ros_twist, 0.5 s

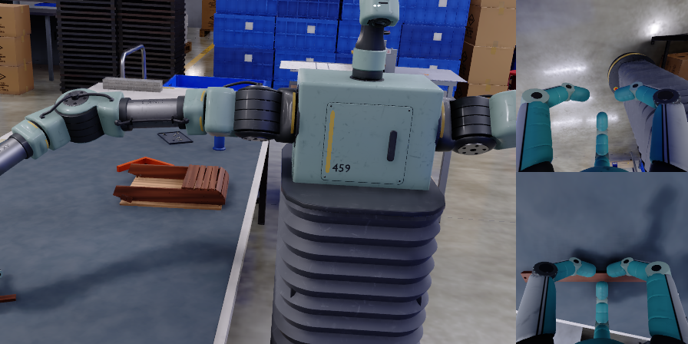R 230 -757 0, 1 0 -100, 17 99 0, 20, tips 0 -19 132, 15 8 131, -17 10 132. L 370 289 269, -1 1 -100, 36 -93 -1, 40, tips 0 28 133, 24 -14 133, -24 -14 133. Base. Camera 1217 -182 652, -94 -2 -33, -4 100 5

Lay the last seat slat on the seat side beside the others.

right_twist: {linear: {x: 0.038, y: 0.054, z: 0.110}, angular: {x: 0.01, y: 0.05, z: 0.30}}
right_gripper: {position: 0.005}
right_thumb: {thumb_x: 0.000, thumb_y: 0.000, thumb_z: 0.000}
right_index: {index_x: 0.003, index_y: -0.001, index_z: 0.000}
right_middle: {middle_x: 0.000, middle_y: 0.000, middle_z: 0.000}
left_twist: {linear: {x: 0.000, y: 0.000, z: 0.000}, angular: {x: 0.00, y: 0.00, z: 0.00}}
left_gripper: {position: 0.040}
left_thumb: {thumb_x: 0.000, thumb_y: 0.000, thumb_z: 0.000}
left_index: {index_x: 0.000, index_y: 0.000, index_z: 0.000}
left_middle: {middle_x: 0.000, middle_y: 0.000, middle_z: 0.000}
cmd_vel: {linear: {x: 0.000, y: 0.000}, angular: {z: 0.000}}
